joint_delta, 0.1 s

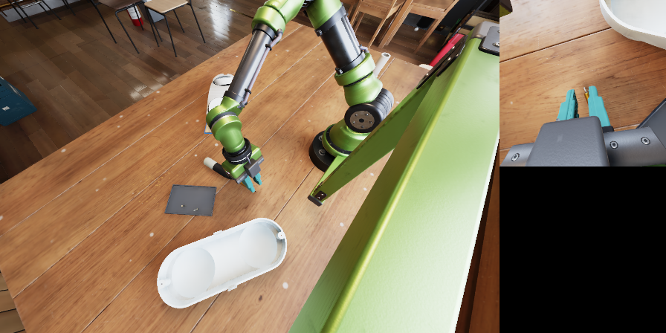R joints -1 47 70 116 -47 69 -109, 134 299 68, -37 -1 -93, 8 100 -5, 20. Camera 21 451 527, 30 -36 -88, -77 -64 0

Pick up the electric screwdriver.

R486490478449521574539500
